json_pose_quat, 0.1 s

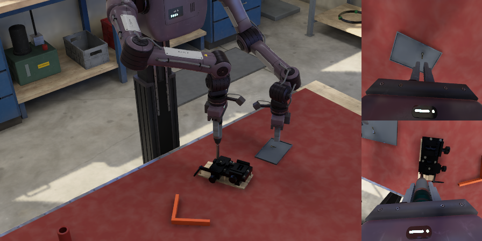R 435 -82 182, 0 0 -100, 58 -82 0, 34. L 491 179 58, 0 0 -100, -62 78 0, 10. Base. Camera 1619 -1061 1263, -68 47 -56, 59 80 -5
{"right": {"position": [0.435, -0.082, 0.182], "rotation": [0.002, 0.953, 0.304, 0.000], "gripper": 0.034}, "left": {"position": [0.491, 0.179, 0.058], "rotation": [0.000, -0.328, 0.945, -0.001], "gripper": 0.010}, "base": [0.000, 0.000, 0.000]}

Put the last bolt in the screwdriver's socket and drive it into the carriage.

{"right": {"position": [0.434, -0.082, 0.174], "rotation": [0.001, 0.953, 0.304, 0.002], "gripper": 0.000}, "left": {"position": [0.491, 0.179, 0.057]}}
